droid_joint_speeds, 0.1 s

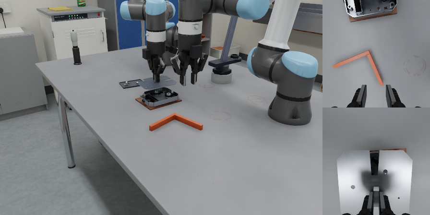R joints 38 14 111 125 90 -137, 388 6 105, 0 -2 -100, 8 100 -2, 8. L joints 7 -12 127 115 90 -93, 408 241 172, 0 1 -100, -98 17 0, 31. Camera 982 944 498, -50 -75 -44, -83 55 -1

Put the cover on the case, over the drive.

[0.06, 0.22, 0.02, 0.23, 0.00, -0.09, 1.00, 0.00, 0.00, 0.00, 0.00, 0.00, 0.00, 0.62]
